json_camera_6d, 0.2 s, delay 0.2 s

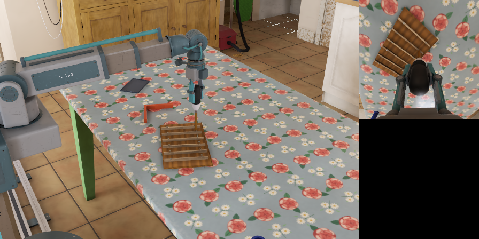R 64 -88 1638, 2 87 50, 68 -38 63, 36. Base. Camera 914, -2 -87 -50
{"arm": {"position": [0.064, -0.088, 1.638], "rotation": [-0.729, -0.329, 0.600, 0.684, -0.375, 0.626], "gripper": 0.036}, "base": [0.000, 0.000, 0.000]}

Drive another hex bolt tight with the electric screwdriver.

{"arm": {"position": [0.062, -0.086, 1.638], "rotation": [-0.730, -0.331, 0.598, 0.683, -0.378, 0.625], "gripper": 0.020}, "base": [0.000, 0.000, 0.000]}
